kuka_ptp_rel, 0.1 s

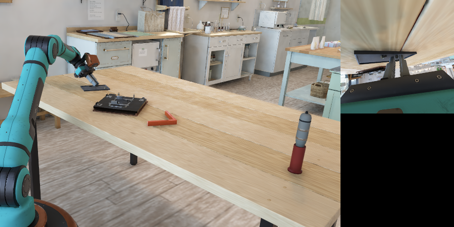R joints -44 44 63 -44 99 120, 822 516 781, 22 -74 -64, 96 28 0, 12. Base. Camera -366 -1097 1297, 72 62 -32, 67 -74 7

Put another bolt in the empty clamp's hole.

; hold
